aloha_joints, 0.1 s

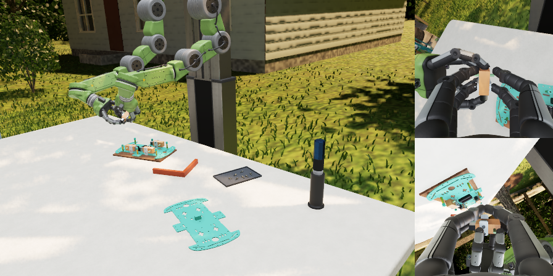R joints 1 2 44 36 110 -145 -118, 422 -18 130, -43 75 -51, -88 -23 42, 0, tips 18 -4 146, 18 7 146, -18 36 146, -18 -37 146. L joints -4 -20 77 30 90 -127 -12, 415 1 152, -29 -66 -69, -50 72 -48, 22, tips 18 23 146, 18 -16 147, -18 -19 147, -18 20 147. Torso joints 771. Base. Camera 1167 1359 550, -64 -70 -33, -73 69 -5
[-0.073, -0.349, 1.341, 0.532, 1.562, -2.222, -0.207, 0.18, 0.018, 0.023, 0.146, 0.018, -0.016, 0.147, -0.018, -0.019, 0.147, -0.018, 0.020, 0.147, 0.016, 0.028, 0.774, 0.627, 1.925, -2.532, -2.051, 0.00, 0.018, -0.004, 0.146, 0.018, 0.007, 0.146, -0.018, 0.036, 0.146, -0.018, -0.037, 0.146, 0.771, 0.000, 0.000, 0.000]

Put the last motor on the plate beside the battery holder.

[-0.073, -0.349, 1.340, 0.533, 1.562, -2.222, -0.208, 0.00, 0.018, 0.012, 0.143, 0.018, 0.001, 0.140, -0.018, -0.002, 0.141, -0.018, 0.003, 0.141, 0.016, 0.028, 0.775, 0.626, 1.927, -2.535, -2.051, 0.00, 0.018, 0.011, 0.138, 0.018, -0.016, 0.134, -0.018, 0.012, 0.140, -0.018, -0.013, 0.140, 0.771, 0.000, 0.000, 0.000]
